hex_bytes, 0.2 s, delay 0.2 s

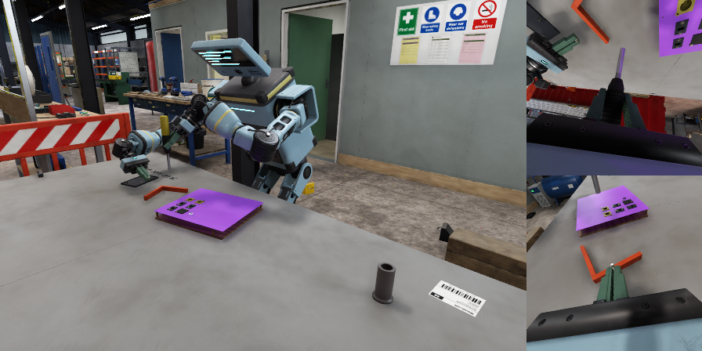R -506 457 1311, 69 51 -52, -59 -2 -80, 2. L -377 287 1218, -65 70 -31, 43 0 -90, 30. Base. Camera 523, 0 32 95, 100 0 0

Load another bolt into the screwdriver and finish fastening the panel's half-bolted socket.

87B8099217E48EF81BFEF81D7378C678D7F979CFF3800800800
